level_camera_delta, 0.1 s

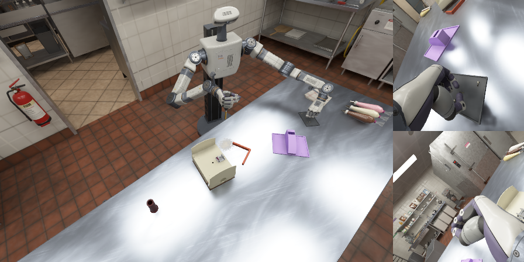R 187 694 833, 95 -2 -31, -32 -4 -95, 0, tips 15 30 122, 20 38 120, 5 36 119, -10 39 74, -22 37 72. L 776 1059 1032, 0 100 0, 70 0 71, 4, tips 18 -33 107, 18 -60 108, 7 -44 74, -10 -40 66, -21 -39 60. Base. Camera 1075, -5 75 66, 100 7 0

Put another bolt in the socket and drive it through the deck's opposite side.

R500499500500500501500t504517495i494487491m499497498r500501492l500502488 L498511501500501500499t500499500i501501500m500500500r500500500l500500500 B500500500
